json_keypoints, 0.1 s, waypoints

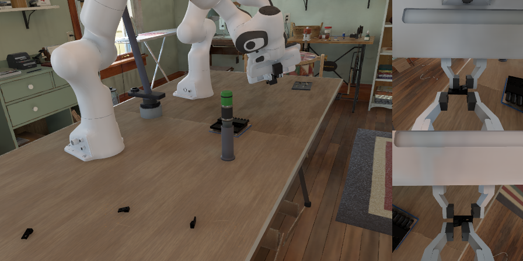R 525 146 946, -3 46 -89, 81 53 24, 11. L 518 176 936, 57 -82 -8, -81 -54 -23, 27. Camera 875 -1063 1251, -47 79 -39, 87 49 -6
{"right": {"points": [529.0, 90.9, 1053.1, 512.2, 137.5, 942.7, 537.6, 154.0, 950.2]}, "left": {"points": [450.1, 274.3, 945.4, 499.0, 163.2, 930.6, 537.0, 188.4, 941.5]}}

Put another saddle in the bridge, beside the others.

{"right": {"points": [529.4, 92.1, 1053.5, 513.4, 138.0, 942.9, 536.3, 153.1, 949.5]}, "left": {"points": [450.5, 273.5, 945.3, 496.0, 160.1, 929.5, 541.3, 190.3, 942.5]}}
